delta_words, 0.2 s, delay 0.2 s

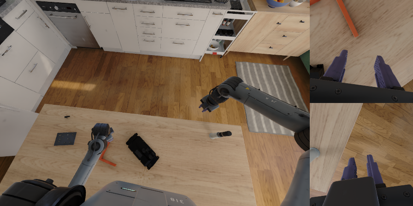R 336 687 237, 0 100 0, -50 0 87, 24. L -328 771 58, -20 98 -8, -56 -5 82, 56. Base. Head 10 68. Camera 864, 0 93 38, 100 0 0

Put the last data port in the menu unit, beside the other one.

R right 0 L left 83 down 5 away 34 tipnear 2 cw 3 tipleft 4 B500500500 E501500
